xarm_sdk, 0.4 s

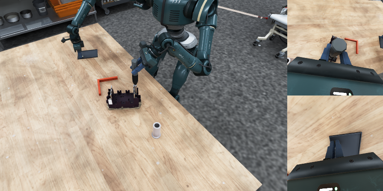R 451 -503 779, 1 1 -100, -61 -79 -1, 5. L 553 97 1022, 56 -48 -67, -65 -76 0, 29. Base. Camera 1113 580 1654, -53 -40 -75, -60 80 0
right.set_servo_cartesian([451.2, -502.6, 778.7, -179.5, -0.1, -37.5])
right.set_gripper_position(38)
left.set_servo_cartesian([553.2, 96.9, 1022.0, -179.7, -47.7, -41.1])
left.set_gripper_position(224)
base.move(0.0, 0.0, 0.0)

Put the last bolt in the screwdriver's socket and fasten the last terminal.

right.set_servo_cartesian([449.9, -503.9, 776.6, -179.9, 0.1, -37.5])
right.set_gripper_position(0)
left.set_servo_cartesian([553.4, 96.5, 1018.1, -180.0, -47.2, -41.0])
left.set_gripper_position(1)
